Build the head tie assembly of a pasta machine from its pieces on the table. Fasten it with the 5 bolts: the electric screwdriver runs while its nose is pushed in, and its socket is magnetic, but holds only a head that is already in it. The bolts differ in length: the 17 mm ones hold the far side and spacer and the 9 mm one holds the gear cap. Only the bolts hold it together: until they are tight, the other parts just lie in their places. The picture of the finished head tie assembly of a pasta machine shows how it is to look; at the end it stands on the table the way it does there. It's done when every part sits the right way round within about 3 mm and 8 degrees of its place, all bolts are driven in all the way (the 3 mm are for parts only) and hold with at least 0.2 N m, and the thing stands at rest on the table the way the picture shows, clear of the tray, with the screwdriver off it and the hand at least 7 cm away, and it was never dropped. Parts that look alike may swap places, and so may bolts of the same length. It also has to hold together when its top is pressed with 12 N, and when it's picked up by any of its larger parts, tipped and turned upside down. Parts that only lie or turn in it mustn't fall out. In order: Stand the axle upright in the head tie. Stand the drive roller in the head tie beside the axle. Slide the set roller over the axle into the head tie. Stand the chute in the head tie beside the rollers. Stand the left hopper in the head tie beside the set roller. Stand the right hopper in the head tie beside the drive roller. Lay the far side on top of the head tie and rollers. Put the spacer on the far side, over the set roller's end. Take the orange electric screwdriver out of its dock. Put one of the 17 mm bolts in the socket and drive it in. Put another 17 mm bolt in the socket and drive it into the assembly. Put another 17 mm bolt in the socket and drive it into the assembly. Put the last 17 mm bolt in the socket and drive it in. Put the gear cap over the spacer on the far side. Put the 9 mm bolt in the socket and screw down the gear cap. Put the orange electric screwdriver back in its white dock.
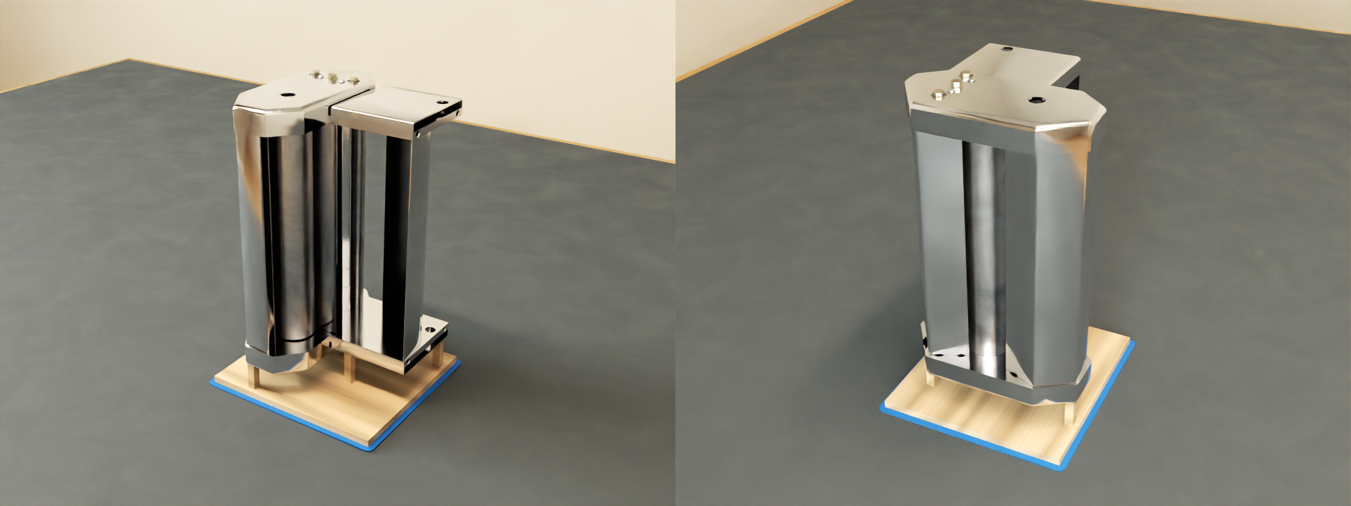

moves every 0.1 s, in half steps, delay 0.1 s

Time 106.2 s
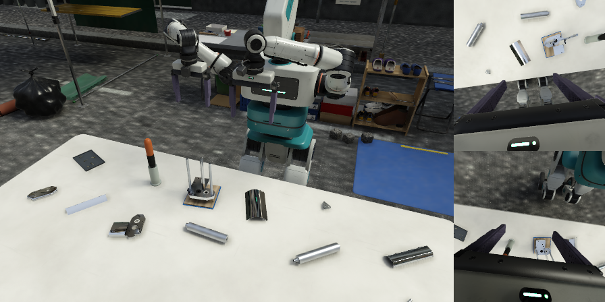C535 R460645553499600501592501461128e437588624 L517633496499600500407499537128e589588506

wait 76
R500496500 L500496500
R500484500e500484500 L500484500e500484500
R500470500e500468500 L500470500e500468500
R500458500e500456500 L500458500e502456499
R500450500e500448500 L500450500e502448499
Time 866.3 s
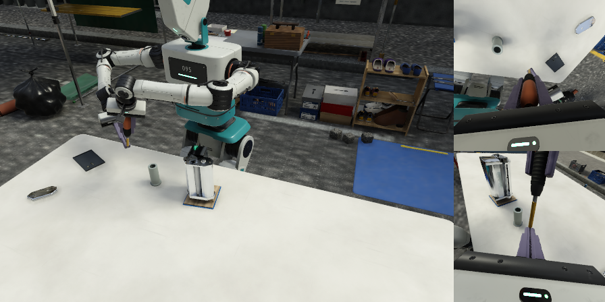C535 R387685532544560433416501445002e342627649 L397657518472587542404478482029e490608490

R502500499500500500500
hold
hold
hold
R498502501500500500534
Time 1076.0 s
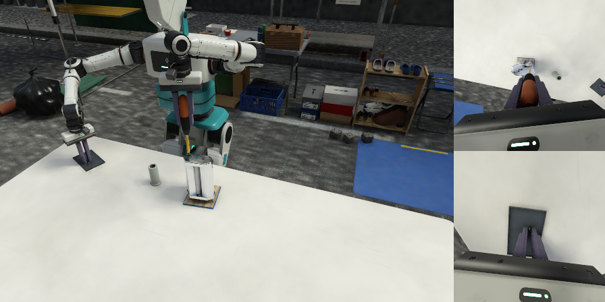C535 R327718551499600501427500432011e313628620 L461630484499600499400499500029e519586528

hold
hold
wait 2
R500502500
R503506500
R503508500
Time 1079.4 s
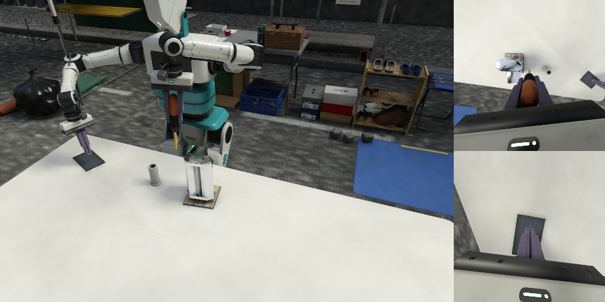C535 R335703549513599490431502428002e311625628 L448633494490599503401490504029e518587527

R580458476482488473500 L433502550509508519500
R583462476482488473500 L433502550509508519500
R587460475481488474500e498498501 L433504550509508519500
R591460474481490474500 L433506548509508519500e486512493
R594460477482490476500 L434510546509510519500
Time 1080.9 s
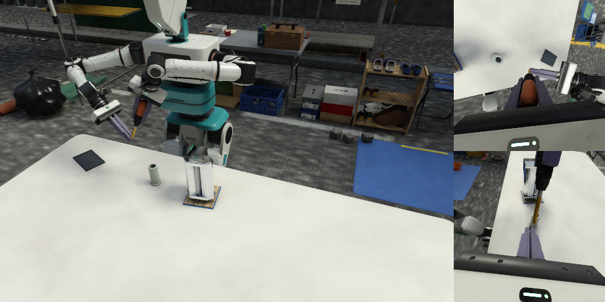C535 R393676533564569466451502413002e312628622 L408646522456586524414452515029e511600521

hold
hold
hold
hold
hold
hold
hold
hold
hold
L500498500
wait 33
L500500506
L501504510
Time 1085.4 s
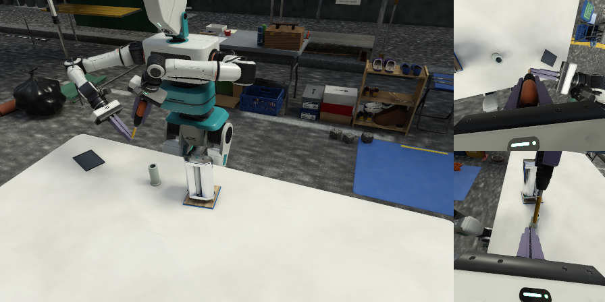C535 R393676533564569466451502413002e312629622 L408646522456586524414452515029e511600521

L502504511
L501502510
R500498500 L499502508
L500502506
L501504504
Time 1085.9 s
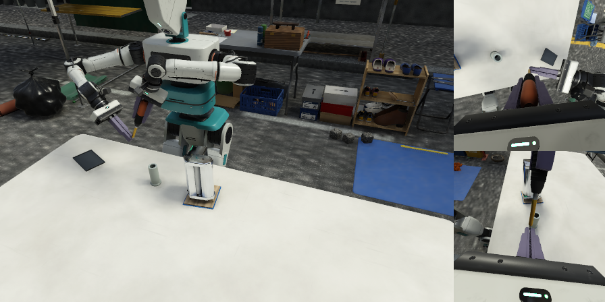C535 R393676533564569466451502413002e312629622 L408647525456587524414452515029e511600521

L500504503
L497502503
L496502501503498500500
L497502500507486496500
L498502501515470493500
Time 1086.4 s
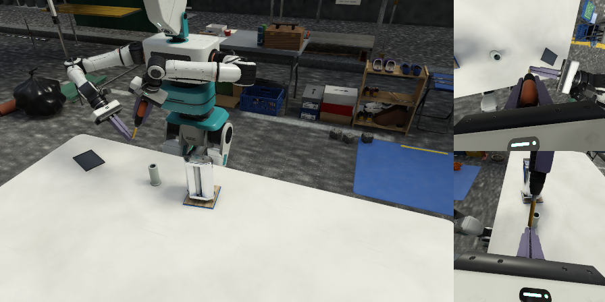C535 R393677533564569466451502413002e312629622 L408648525456586524413452512029e511600521

L498500501518462490500
L498500501519462489500
L500500500519462489500e500484503
L500502500519460489500
L500502500518460490500
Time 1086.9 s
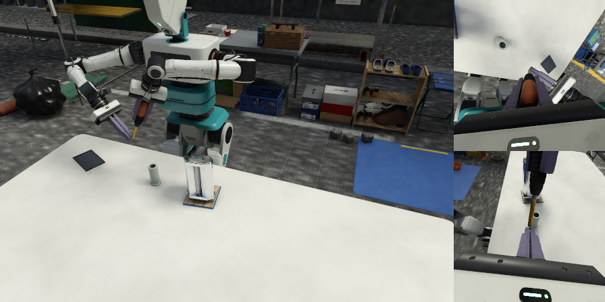C535 R393676533564569466451502413002e312628622 L408648526456586524412462473029e511598522

L497502500518462490500
L497500500519462489500
L498500501519462489500
L498500501519460489500
L500502500519460489500e498484507
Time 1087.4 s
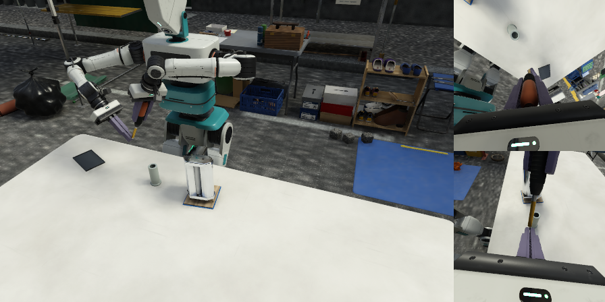C535 R393676533564569466451502413002e312628622 L408648526456586524426480436029e511595522

L499502498519462489500
L497500500518462490500
L498500501516464488500
L500502500515468490500
R500498500 L500502500507486496500
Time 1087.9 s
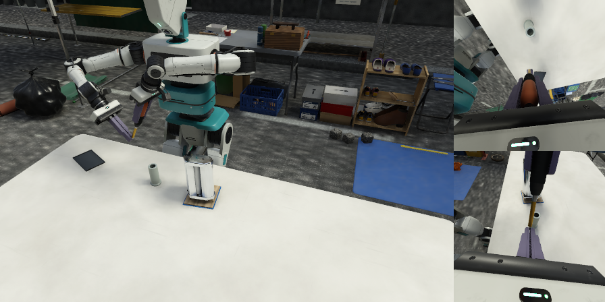C535 R393676533564569466451502413002e312629622 L408648526456587523453500412029e511591524

L500502500497508503500
L501500502491518505500
L500500503491516505500
L500500503496510501500
hold
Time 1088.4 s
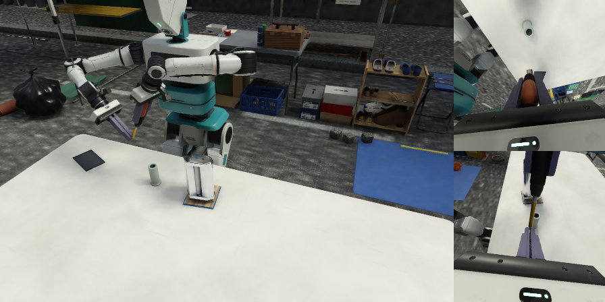C535 R393676533564569466451502413002e312629622 L408648526455587523448496415029e511592524

hold
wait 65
R500500500500500500515
R500500500500500500510
hold
hold
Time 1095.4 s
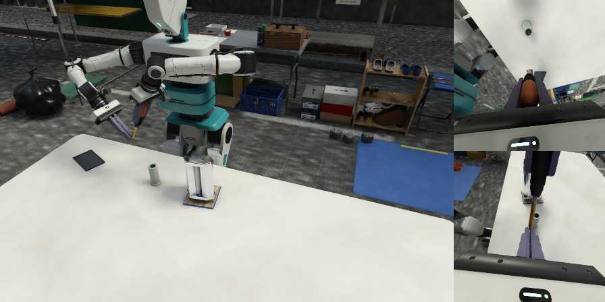C535 R393676533564569466451502413002e312629622 L408648526456587523448496415029e511592524

hold
hold
R497498503 L503494497
R484484509 L515474490497502497500
R469470516 L533454480495502494500
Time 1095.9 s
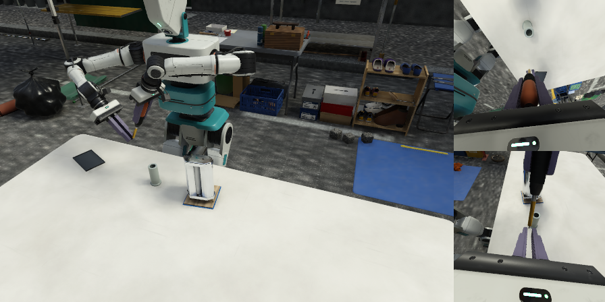C535 R392676534564569466451502413012e312629622 L409648525457587524447497415029e511592524

R453460528 L553446467492504491500e519470516
R441456533 L567448455490506488500
R432468532 L570450450490506485500
R428484530 L570452447488506484500
R429492525 L573458447488506484500
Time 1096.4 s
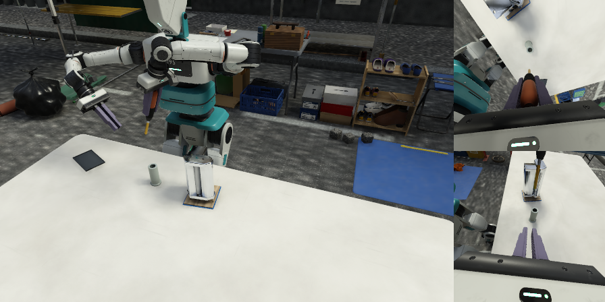C535 R377666541564569465451501413012e310625635 L426634514468593518443496418029e515586527

R436492518 L578464446488506484500
R452492515 L579468442488506484500e508480512
R468494512 L579474442489508481500
R484498506 L581482441486508481500
L582496442486508481500
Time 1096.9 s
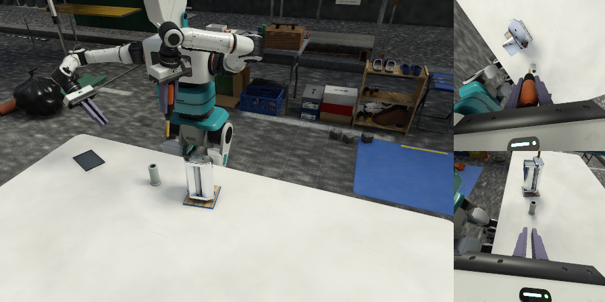C535 R363664546564569465451502413012e309623644 L447625499484598509437497423029e518581530

L575516446486508481500
L558532457487506482500
L533538477492504488500e510506499
L512536492496502493500
L502518499
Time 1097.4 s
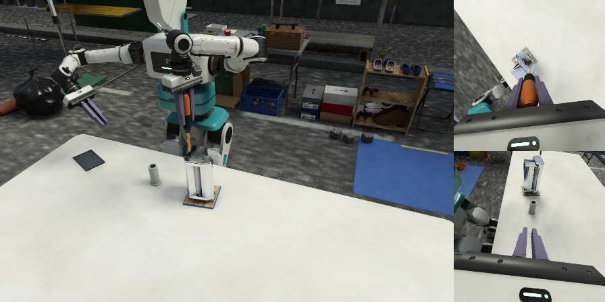C535 R363664546564569466451502413012e309623644 L462631488499600499432499427029e521583530

L500504500
hold
hold
hold
hold
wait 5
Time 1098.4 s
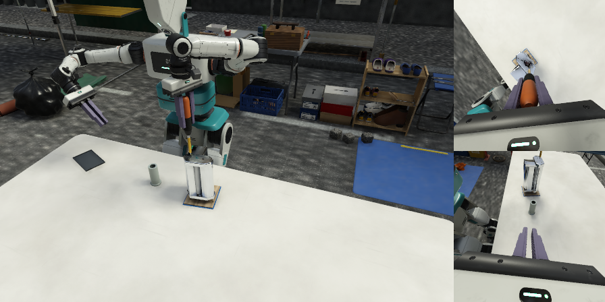C535 R363664546564569466451502413012e309623644 L462633488500600499432499427029e522583530

hold
hold
hold
hold
hold
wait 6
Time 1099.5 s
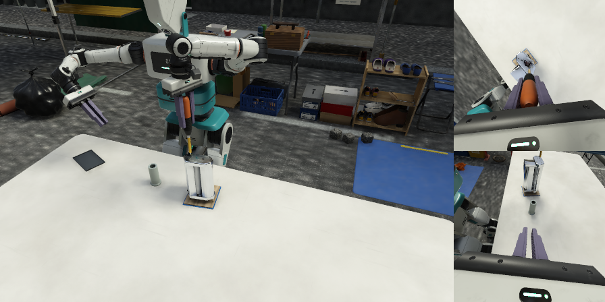C535 R363664546564569466451502413012e309623644 L462633488500600499432499427029e522583530

hold
hold
hold
hold
hold
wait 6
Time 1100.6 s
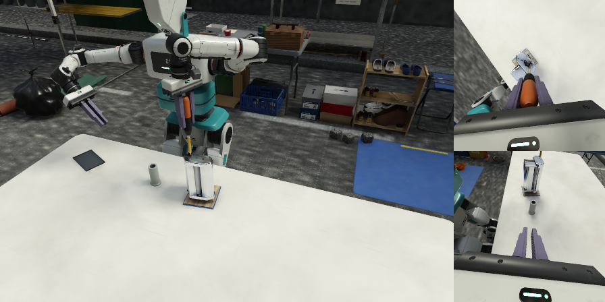C535 R363664546564569466451502413012e309623644 L462633488500600499432499427029e522583530

hold
hold
hold
hold
hold
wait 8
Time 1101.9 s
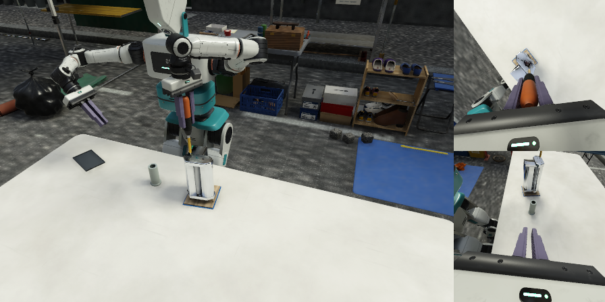C535 R363664546564569466451502413012e309623644 L462633488500600499432499427029e522583530

hold
hold
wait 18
L500502500
L500506500
L502510499
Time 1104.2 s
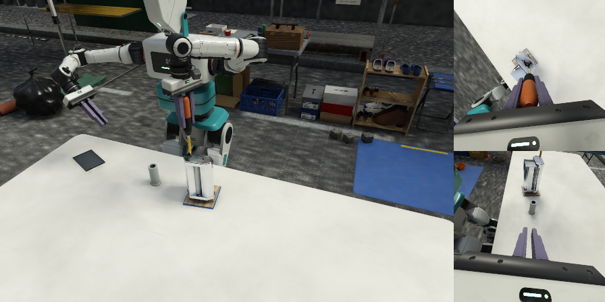C535 R363664546564569466451502413012e309623644 L462633488500600499432499427029e522583530

L502508499
L500506500
L500504500
L500504500
L500504503
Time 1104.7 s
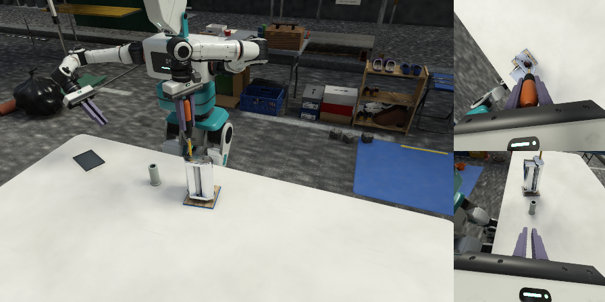C535 R363664546564569466451502413012e309623644 L462635488500600499432499427029e522584530

L500504503
L500502500
L500504500
L500506500
L500508500
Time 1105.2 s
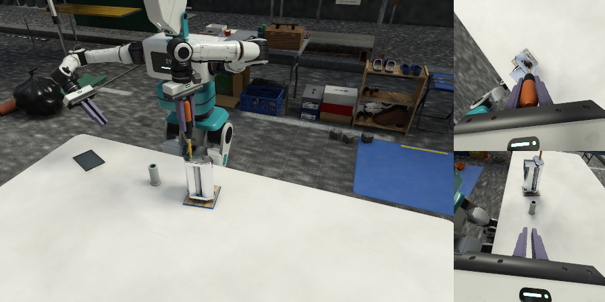C535 R363664546564569466451502413012e309623644 L462636488500600499432499427029e522585530

hold
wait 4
L500500500
L500496500
L500496500
hold
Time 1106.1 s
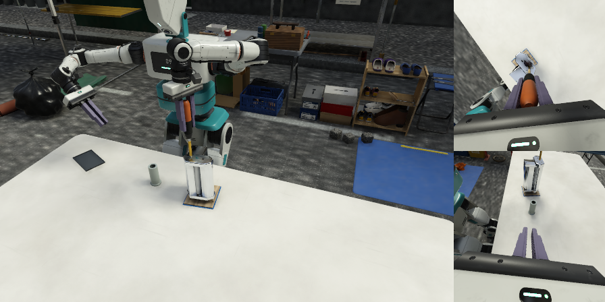C535 R363664546564569466451502413012e309623644 L462636488500600499432499427029e522585530

L498498501
L498502501
L501502502
L501502502
hold
